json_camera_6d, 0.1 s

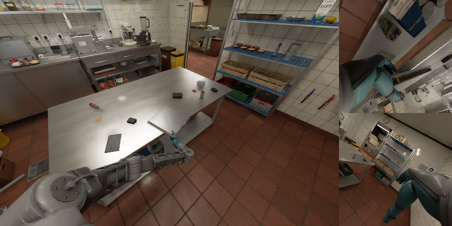R 462 305 245, 25 37 90, 46 -86 22, 96, tips 15 -12 123, 21 106 124, 4 106 126, -13 106 122. L 20 164 892, -35 -84 41, 12 -47 -87, 66, tips 15 -6 125, 21 -87 125, 4 -87 125, -12 -88 122. Base. Head 52 43. Camera 1497, 0 -73 -68
{"right": {"position": [0.462, 0.305, 0.245], "rotation": [-0.854, -0.357, 0.379, 0.459, -0.860, 0.224], "gripper": 0.096, "thumb": [0.015, -0.012, 0.123], "index": [0.021, 0.106, 0.124], "middle": [0.004, 0.106, 0.126], "ring": [-0.013, 0.106, 0.122]}, "left": {"position": [0.020, 0.164, 0.892], "rotation": [-0.930, 0.253, -0.266, 0.121, -0.472, -0.873], "gripper": 0.066, "thumb": [0.015, -0.006, 0.125], "index": [0.021, -0.087, 0.125], "middle": [0.004, -0.087, 0.125], "ring": [-0.012, -0.088, 0.122]}, "base": [0.000, 0.000, 0.000], "head": [0.900, 0.747]}

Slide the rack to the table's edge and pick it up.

{"right": {"position": [0.462, 0.305, 0.245], "rotation": [-0.854, -0.357, 0.379, 0.459, -0.860, 0.225], "gripper": 0.096, "thumb": [0.015, -0.012, 0.123], "index": [0.021, 0.106, 0.124], "middle": [0.004, 0.105, 0.126], "ring": [-0.012, 0.106, 0.122]}, "left": {"position": [0.018, 0.155, 0.903], "rotation": [-0.931, 0.251, -0.265, 0.120, -0.474, -0.872], "gripper": 0.066, "thumb": [0.015, -0.006, 0.125], "index": [0.021, -0.087, 0.126], "middle": [0.004, -0.087, 0.125], "ring": [-0.012, -0.089, 0.122]}, "base": [0.000, 0.000, 0.000], "head": [0.899, 0.747]}
